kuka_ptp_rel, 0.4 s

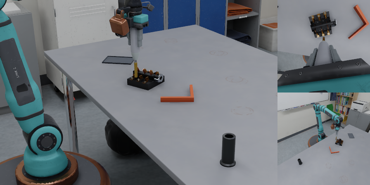R joints 36 -17 115 0 81 152, 403 -249 201, 0 0 -100, -15 -99 0, 38. Base. Camera -1161 -1178 764, 79 47 -40, 49 -87 -3

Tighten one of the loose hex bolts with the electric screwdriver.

PTP_REL {A1 -0.69, A2 1.18, A3 -0.01, A4 0.00, A5 -1.18, A6 0.69}
GRIP(0.0)
